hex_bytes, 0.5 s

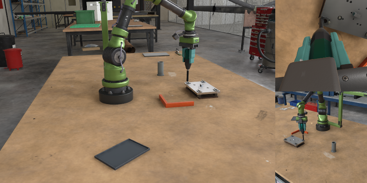R 263 283 1359, 0 100 1, 63 0 -78, 34. Camera 1199, -1 32 95, 100 2 0

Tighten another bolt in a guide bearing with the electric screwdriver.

8067F67FF800800800FFF
